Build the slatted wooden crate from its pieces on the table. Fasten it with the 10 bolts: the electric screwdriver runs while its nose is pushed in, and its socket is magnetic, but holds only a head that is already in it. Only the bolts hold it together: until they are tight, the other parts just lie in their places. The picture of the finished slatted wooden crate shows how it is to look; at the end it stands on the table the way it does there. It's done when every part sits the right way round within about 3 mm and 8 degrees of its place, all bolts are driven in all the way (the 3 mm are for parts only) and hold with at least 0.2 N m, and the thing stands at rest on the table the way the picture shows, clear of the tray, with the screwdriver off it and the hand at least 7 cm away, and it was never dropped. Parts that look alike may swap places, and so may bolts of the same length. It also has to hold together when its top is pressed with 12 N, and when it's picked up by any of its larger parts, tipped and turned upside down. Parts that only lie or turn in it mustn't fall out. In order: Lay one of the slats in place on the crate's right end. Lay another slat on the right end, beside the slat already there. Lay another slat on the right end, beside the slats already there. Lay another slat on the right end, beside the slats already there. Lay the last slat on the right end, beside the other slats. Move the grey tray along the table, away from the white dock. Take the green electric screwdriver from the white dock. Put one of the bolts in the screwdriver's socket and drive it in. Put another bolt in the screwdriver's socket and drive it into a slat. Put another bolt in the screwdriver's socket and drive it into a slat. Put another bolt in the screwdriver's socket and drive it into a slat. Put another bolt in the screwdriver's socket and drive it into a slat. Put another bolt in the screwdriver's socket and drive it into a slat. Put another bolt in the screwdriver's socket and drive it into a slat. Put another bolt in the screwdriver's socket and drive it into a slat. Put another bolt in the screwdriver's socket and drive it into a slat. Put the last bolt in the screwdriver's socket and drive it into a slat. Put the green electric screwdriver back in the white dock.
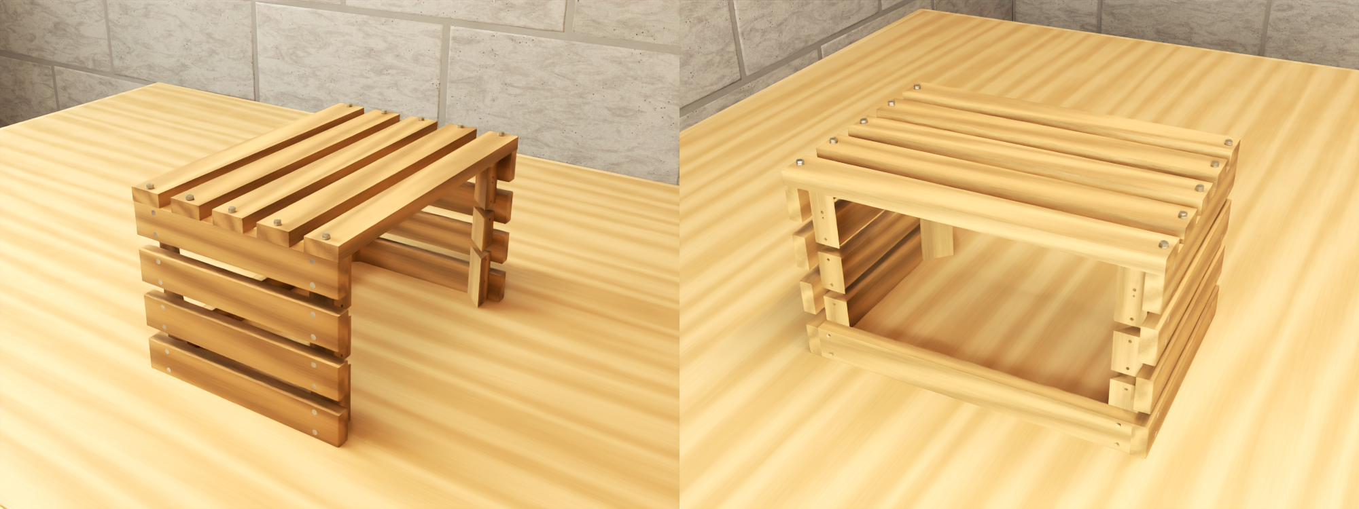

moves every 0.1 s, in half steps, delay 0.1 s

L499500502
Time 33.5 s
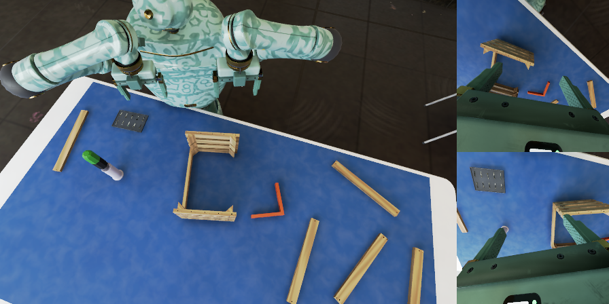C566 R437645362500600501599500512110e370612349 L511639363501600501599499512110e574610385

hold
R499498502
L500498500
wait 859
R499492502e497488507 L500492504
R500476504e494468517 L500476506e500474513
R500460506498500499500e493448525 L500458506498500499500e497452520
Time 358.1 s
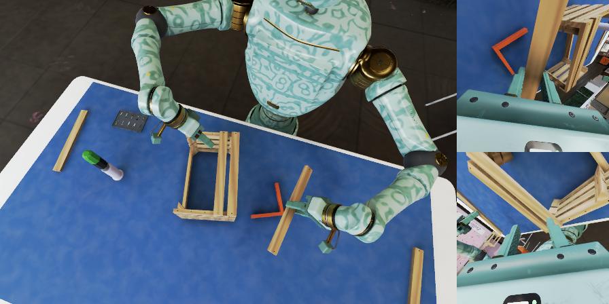C566 R493657324556582484443551564051e446614403 L554673283441575532434433535030e647640307

R563498428491530478500 L465420577518504532500
R565498424489530477500 L464422574518506532500
R562498425487528478500 L465424572518506532500
R558496430487528478500 L467430565517504530500
R551496438488526481500 L474442552515502523500
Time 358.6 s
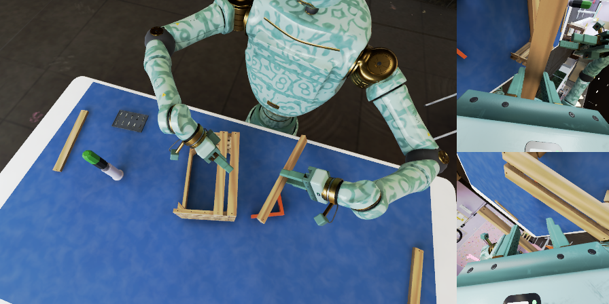C566 R509656304564567462473565571051e452622394 L545654302426550544456414525030e650643310

R540496451490520488500 L482460536511502517500
R526498465492514493500 L490476520507502511500
R513496481 L497488509
R504498495497502497500
hold
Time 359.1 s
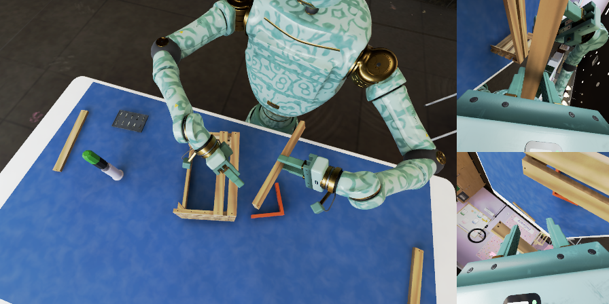C566 R515656296564560452485571569051e455626390 L543648308422542548464409520030e650645310

hold
hold
hold
L499498502
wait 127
R496498505501502503500 L497500501
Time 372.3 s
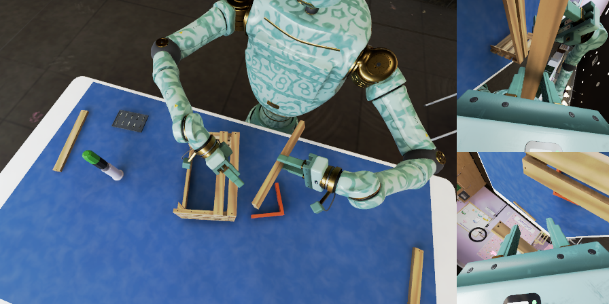C566 R515656296565560452486571569051e455626390 L542648308423542548464409520030e650645310

R489498513502506505500 L489504500498498495500
R476498525504510506500 L478510502493494489500
R459500542509514510500 L464516504489490483500
R445502556513520516500 L456520505487488478500
R437498566515524516500 L447522504486486474500
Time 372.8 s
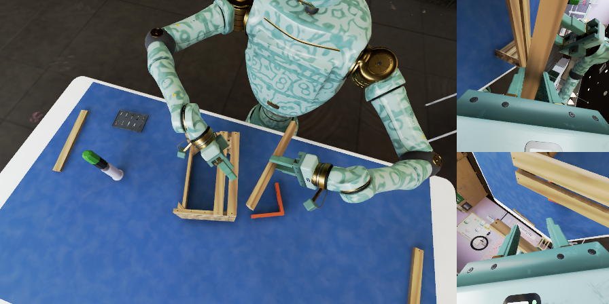C566 R507656304554568450488565575051e448620399 L535651308426554540452416524030e643643306

R433496571517526517500e467444565 L445524503485484471500
R430498574519526518500 L444524502486484469500
R430498574522526517500 L442524502486484469500
R429498576522528515500 L441524504486486469500
R428500578522528515500 L443524504487486467500
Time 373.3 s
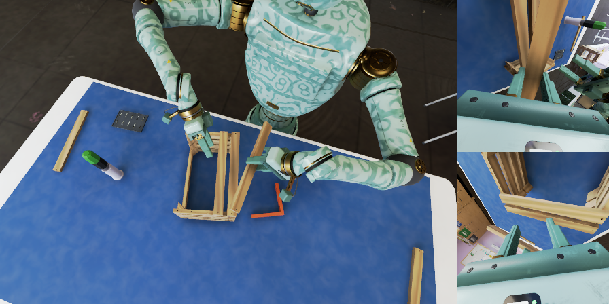C566 R489656323531582452501550586051e441608417 L520659308440577522427436525030e623637300

R428500578524526515500 L445524505488484468500
R430500579525526514500 L447524504490484469500
R432498579526526512500e496474556 L447524504490484469500
R431498581524528509500 L447522506491484467500
R431498581527528508500 L446520508491486467500
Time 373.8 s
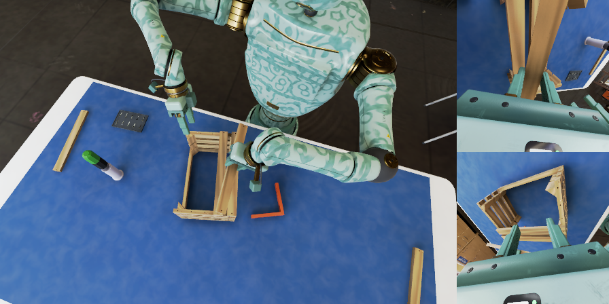C566 R470657344511593465519532593051e439602433 L505666309464593508409463517030e596627301

R431496581527526508500 L446518508493486467500
R433496582527526508500 L446522508495484468500
R434496580528528506500e501488543 L449522506497486469500
R435496578526528503500 L455526507497488473500
R438494575525524503500 L466528506497490480500
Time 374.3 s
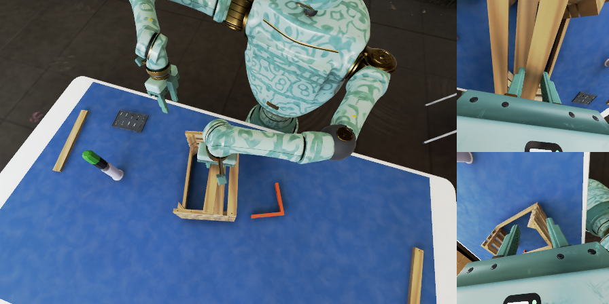C566 R453656363501599484539514591051e439601443 L493671310490600501401490507030e573620312

R448496564523520502500 L479534505499494487500
R462494546516516502500 L489530502498498493500
R477496528510510502500 L496524500
R490496515506506500500e497508501 L500512500500500500500
R497498507 L502506501
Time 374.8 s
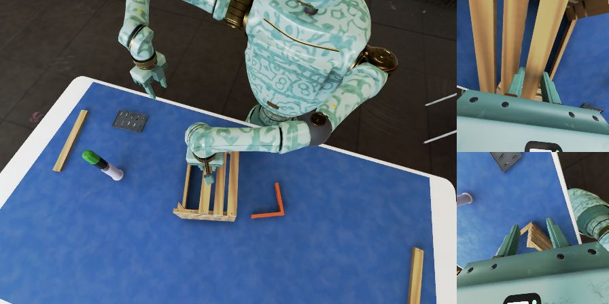C566 R443656376499600499552501585051e439601451 L489679311499600499400499503030e560622322

R499500502502500501500
hold
hold
hold
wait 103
L501502503500498500500
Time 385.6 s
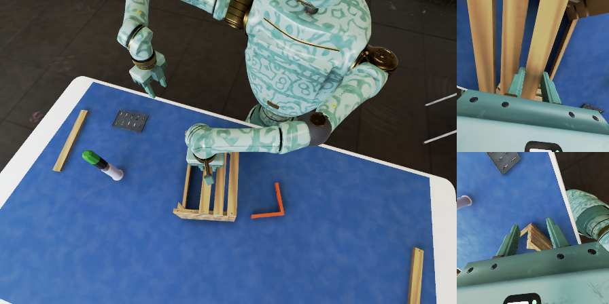C566 R442656376499600500552501585051e439602450 L489679311499600499400499503030e561622322

L501508503
L501512503
L500514500
L500512500
L502508501
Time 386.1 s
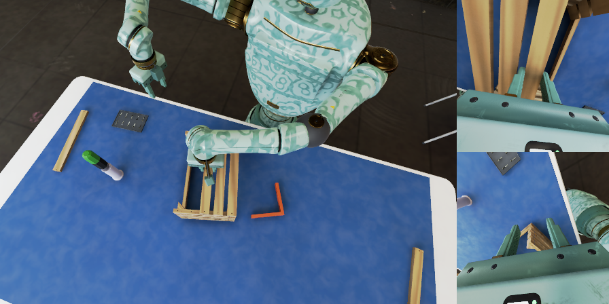C566 R442656376499600500552501585051e439602450 L488683311499600499400499502030e560624322

L502504501
L500502500
hold
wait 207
L500502500500500500515
L500502500500500500505
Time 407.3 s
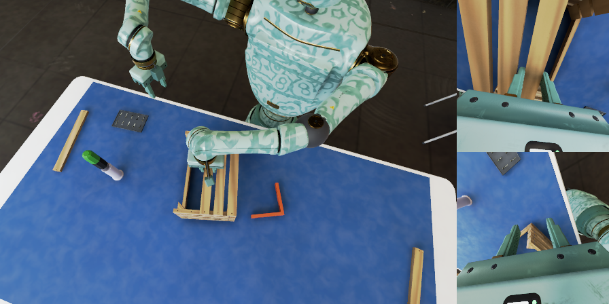C566 R442656376499600500552501585051e439602450 L489683311499600499400499502030e560624322

hold
L502500501
hold
hold
hold
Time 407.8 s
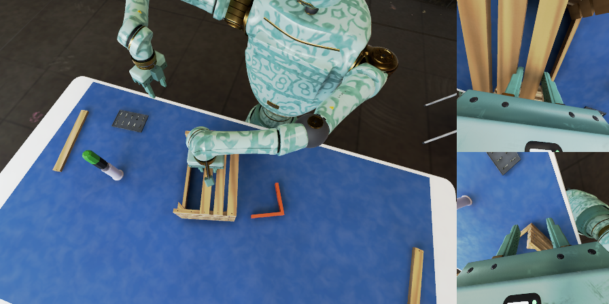C566 R442656376499600500552501585051e439602450 L488684311499600499400499502035e560625322

L502496501
L502494501
L500488500
L500480500
L504470500
L511462498500500500505
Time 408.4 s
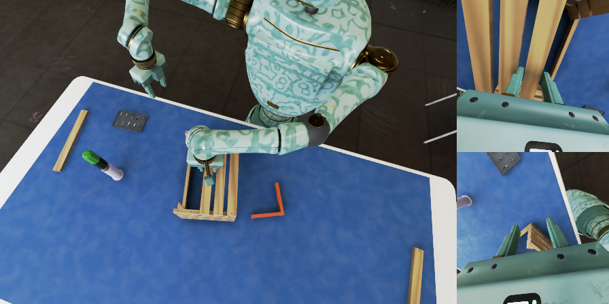C566 R442656376499600500552501585051e439602450 L489680311499600499400499502035e561622322

L526462495
L545468489500502500500
L567480480500504500500
L587492473501506498500
L597500470503506499500
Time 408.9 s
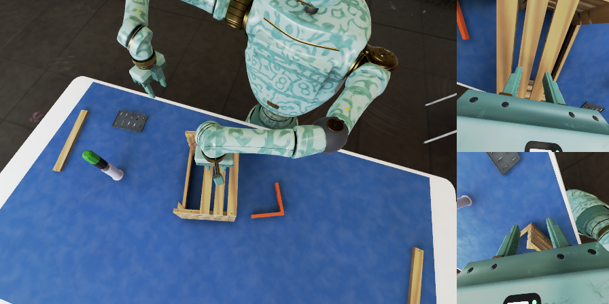C566 R442656376499600500552501585051e439602450 L500673308499600499400499504040e575617311

L598504470503506499503
L601506469500506500500
L601508469500506500500
L601512469501506498500
L598516470501506498504e594514482
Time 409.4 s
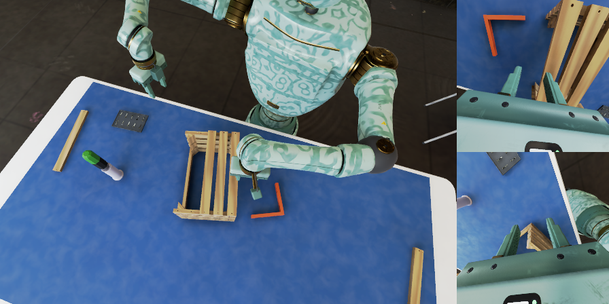C566 R442656376499600500552501585051e439602450 L526674299498600499401499510043e602618301

L601518469501506498500
L601522469501506498500
L599522469501506498500
L601524469501506498504
L599522469500506500500
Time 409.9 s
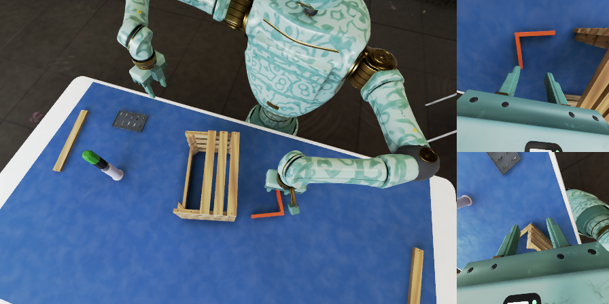C566 R443656376499600499552501585051e439602450 L552680291499600499401499516051e627621300

L599522469500506500500
L598522470501506498500
L598522470501506498504
L598522470500506500500
L598522470500506500500
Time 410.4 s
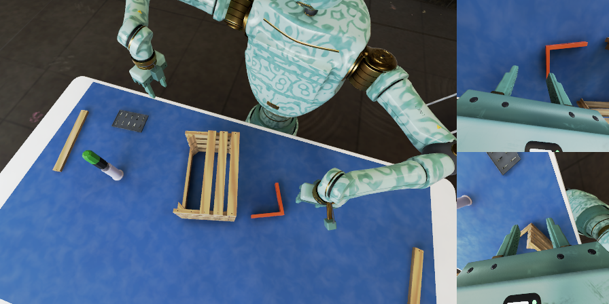C566 R442656376499600500552501585051e439602450 L576685283499600499402499521055e646623305

L598522470
L598522472501504498500
L598520472501506498500
L598520470498506499505
L597520470498506499500
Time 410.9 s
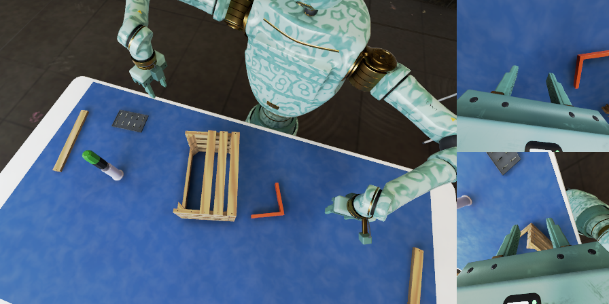C566 R442656376499600500552501585051e439602450 L605692274499600500404499526057e666626317

L597522470500506500497
L597522470500506500500
L598522472498506499500
L598522470499506497500
L597520470501506498500
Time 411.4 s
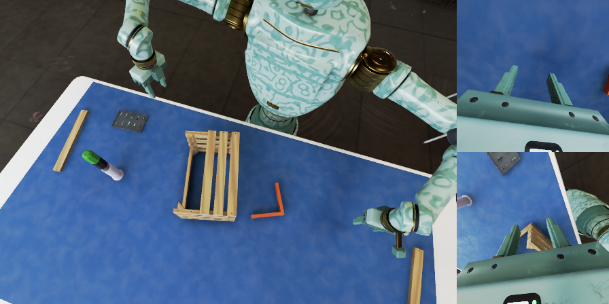C566 R443656376499600500552501585051e439602450 L631698266498600500405499532057e674627325

L595520469500506500500
L597522470498504499500
L591522472498504499500
L582518475498504499500
L563514479498504499500
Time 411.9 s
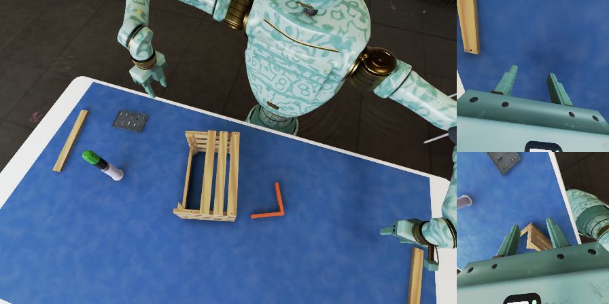C566 R443656376499600499552501585051e439602450 L654704258498600500407498536057e675627326

L544508486
L522504493
L507500498
hold
L500498500
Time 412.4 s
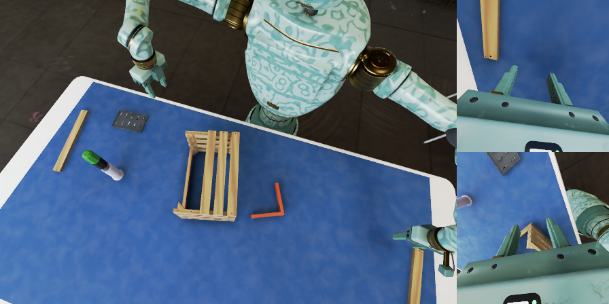C566 R442656376499600500552501585051e439602450 L664706255499600499407499538057e674628325

L500498500500502500500
hold
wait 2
B500501500
B503509500
B509522501
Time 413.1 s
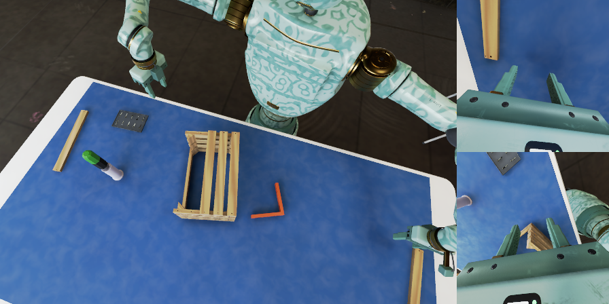C566 R443656376499600499552501585051e440602449 L665706255499600499408499539057e675628323

B514536501
R505498493 B518545501
B518548501
B516543501
B513533501
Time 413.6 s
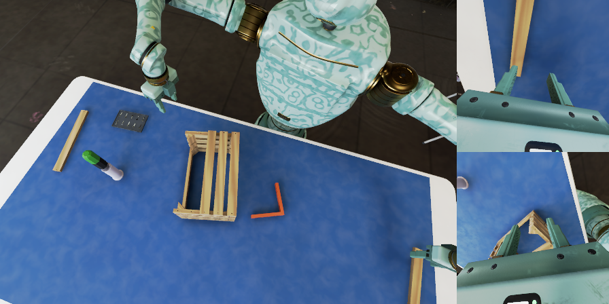C566 R457656357499600500552501586051e454602430 L679706236498600500408499538057e690628305

B508519501
hold
hold
hold
hold
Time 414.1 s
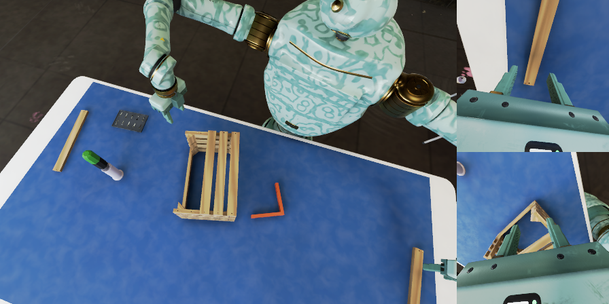C566 R461656351499600500552501586051e457602425 L683706231498600499408499538057e693628301

hold
hold
hold
hold
hold
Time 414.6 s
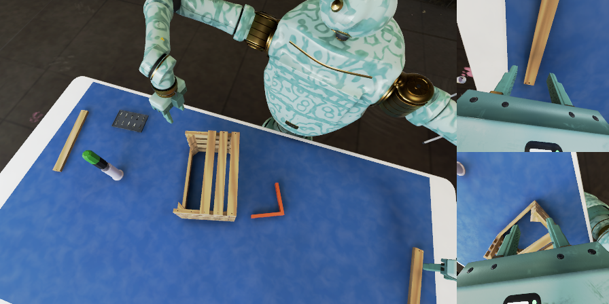C566 R461656351499600500552501586051e457602425 L684706231498600499408499538057e693628301

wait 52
L500500500
L497506501
L495514502
L495520502
L497524501
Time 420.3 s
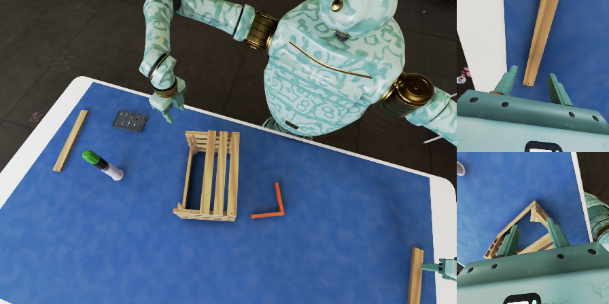C566 R461656351499600500552501586051e457602425 L683708231499600499408499538057e692629300

L497522501
L500516500
hold
L500500500
hold
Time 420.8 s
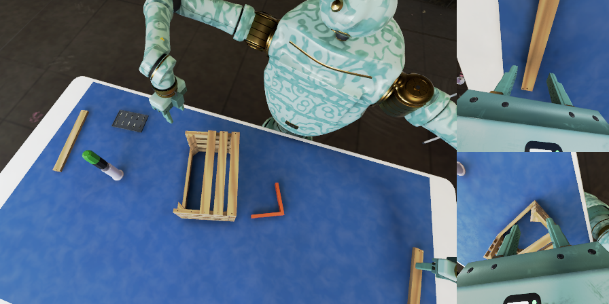C566 R461656351499600500552501586051e457602425 L682712231498600499408499538057e691630299

hold
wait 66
L496506492
L492512482
L486524469
L481532459
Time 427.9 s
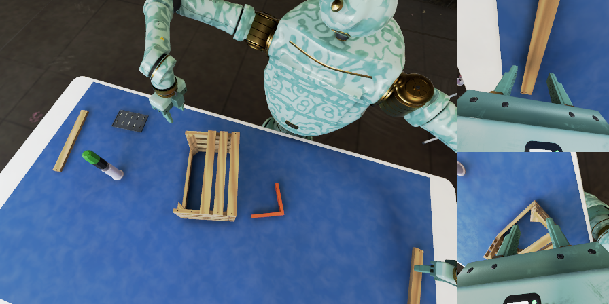C566 R461656351499600500552501586051e457602425 L681715227498600500408499538057e687632295

L482534461
L487530472
L495524485
L498520493
L501516498
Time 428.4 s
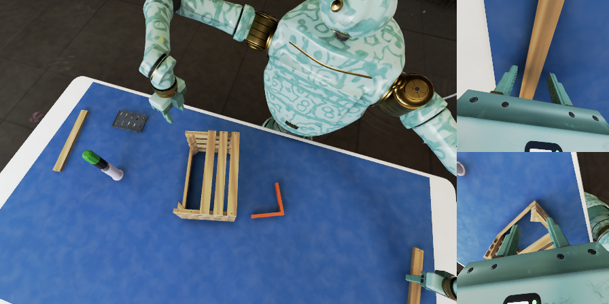C566 R461656351499600500552501586051e457602425 L678723221498600500408499538057e676638288

L500512500
L502506501
hold
hold
L500500500500498500460
L500500500500498500460
